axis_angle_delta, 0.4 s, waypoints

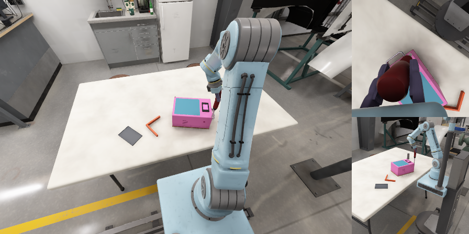R 463 -194 1073, -31 -31 -90, -72 69 1, 34. Base. Camera 14 165 1567, 61 -16 -78, -25 -97 0

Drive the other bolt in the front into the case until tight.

position: 0.0 0.0 0.0; rotation: 0.88 -0.46 0.12 0.1; gripper: 0.0
base: 0.0 0.0 0.0
